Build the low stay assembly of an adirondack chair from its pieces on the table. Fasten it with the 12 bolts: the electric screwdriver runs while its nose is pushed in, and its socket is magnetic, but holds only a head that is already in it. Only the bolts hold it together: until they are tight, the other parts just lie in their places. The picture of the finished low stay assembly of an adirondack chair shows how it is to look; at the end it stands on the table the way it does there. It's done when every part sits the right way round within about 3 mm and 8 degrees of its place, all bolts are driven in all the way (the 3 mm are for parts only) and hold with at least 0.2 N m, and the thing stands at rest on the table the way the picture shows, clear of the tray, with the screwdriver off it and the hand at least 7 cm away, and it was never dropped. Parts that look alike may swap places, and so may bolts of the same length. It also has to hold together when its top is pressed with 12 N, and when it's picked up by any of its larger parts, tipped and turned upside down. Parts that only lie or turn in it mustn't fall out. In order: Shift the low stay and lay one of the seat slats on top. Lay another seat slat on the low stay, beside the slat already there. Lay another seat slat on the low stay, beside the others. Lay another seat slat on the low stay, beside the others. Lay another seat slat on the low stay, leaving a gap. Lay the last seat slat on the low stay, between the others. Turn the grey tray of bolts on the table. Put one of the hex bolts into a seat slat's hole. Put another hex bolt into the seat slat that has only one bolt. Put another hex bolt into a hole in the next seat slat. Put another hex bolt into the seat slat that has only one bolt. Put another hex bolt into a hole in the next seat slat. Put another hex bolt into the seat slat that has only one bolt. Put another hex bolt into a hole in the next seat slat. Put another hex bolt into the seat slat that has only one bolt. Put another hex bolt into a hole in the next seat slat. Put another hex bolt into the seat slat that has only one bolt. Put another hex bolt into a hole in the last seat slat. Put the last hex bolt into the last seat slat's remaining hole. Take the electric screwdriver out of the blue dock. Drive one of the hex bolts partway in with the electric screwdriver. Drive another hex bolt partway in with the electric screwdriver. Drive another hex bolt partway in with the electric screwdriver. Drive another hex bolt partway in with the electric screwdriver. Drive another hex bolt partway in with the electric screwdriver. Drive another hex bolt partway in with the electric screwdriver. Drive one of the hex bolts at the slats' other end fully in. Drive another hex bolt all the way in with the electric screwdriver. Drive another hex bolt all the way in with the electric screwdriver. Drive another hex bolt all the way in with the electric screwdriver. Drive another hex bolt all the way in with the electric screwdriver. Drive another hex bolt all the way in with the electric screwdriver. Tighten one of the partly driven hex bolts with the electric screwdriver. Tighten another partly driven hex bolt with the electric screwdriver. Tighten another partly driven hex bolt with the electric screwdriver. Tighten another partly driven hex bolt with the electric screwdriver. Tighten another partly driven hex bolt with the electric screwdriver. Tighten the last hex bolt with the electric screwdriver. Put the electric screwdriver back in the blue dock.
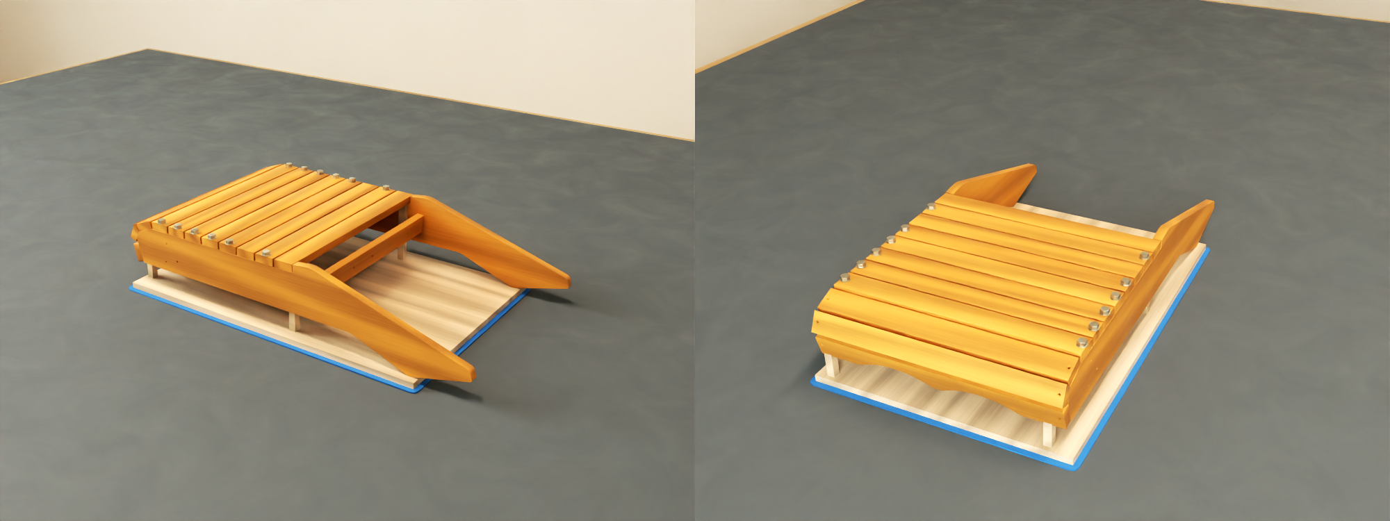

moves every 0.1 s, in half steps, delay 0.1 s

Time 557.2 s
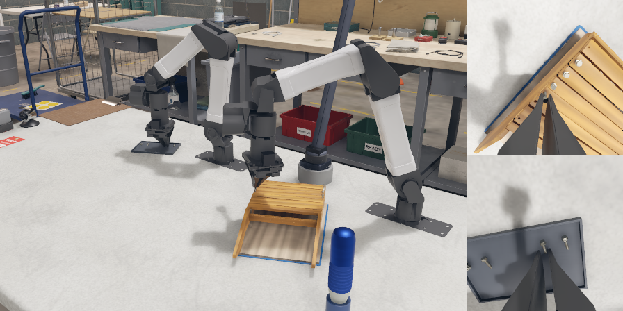C523 R440655645498600501598502479009 L510637525498600500597502526006

hold
hold
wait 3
L500508502500500498500
L498486502500500504500
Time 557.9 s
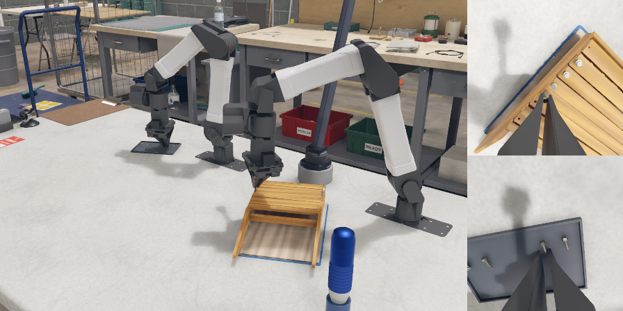C523 R440655645498600501598502479009 L510637525498600500596502526006

L496468500501500510500
hold
L496470498499502510500
L499472490499506510500
L500476484499508508500
L500478484
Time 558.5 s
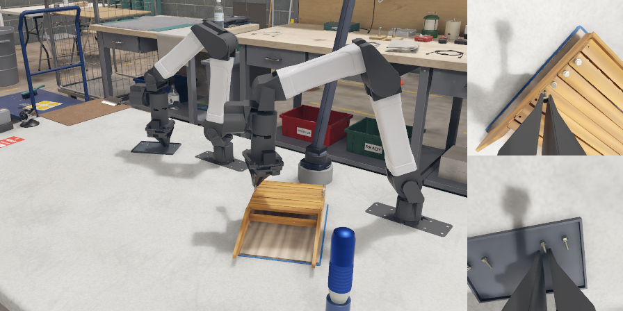C523 R440655645498600501598502479009 L510636525496600500596504526006

hold
hold
hold
hold
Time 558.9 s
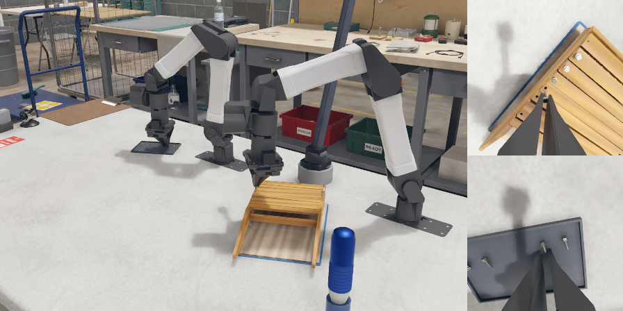C523 R440655645498600501598502479009 L511635524496600500597504524006

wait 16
L497482494
L497488494500500504500
L497494494500498502500
L496494502
L497494508
L497494512
L497496510
L499504508500498498500
L501516508499500494500
